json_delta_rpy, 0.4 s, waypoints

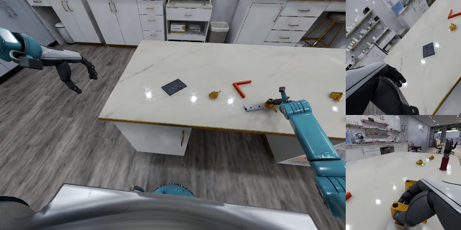R 641 -505 49, 65 17 -74, 25 -97 0, 16, tips 15 31 125, 21 62 125, 4 62 125. L 451 341 272, 0 1 -100, -99 17 0, 60, tips 15 -9 124, 21 -85 125, 4 -84 125. Base. Camera 161 7 539, 57 6 -82, 10 -100 0

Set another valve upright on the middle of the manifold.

{"right": {"position": {"x": -0.6, "y": -0.1, "z": 1.3}, "rotation": {"roll": 0.2, "pitch": -0.5, "yaw": -0.1}, "grip": 0.29, "thumb": {"thumb_x": 0.8, "thumb_y": -7.7, "thumb_z": 0.1}, "index": {"index_x": 0.0, "index_y": 6.8, "index_z": 0.0}, "middle": {"middle_x": 0.0, "middle_y": 6.8, "middle_z": 0.0}}, "left": {"position": {"x": 0.1, "y": 0.3, "z": 0.1}, "rotation": {"roll": 0.2, "pitch": -0.2, "yaw": -0.4}, "grip": 0.62, "thumb": {"thumb_x": 0.2, "thumb_y": -0.4, "thumb_z": 0.0}, "index": {"index_x": 0.0, "index_y": -0.2, "index_z": 0.0}, "middle": {"middle_x": 0.0, "middle_y": -0.2, "middle_z": 0.0}}, "base": {"forward": -0.1, "left": 0.7, "turn_left": 0.0}}
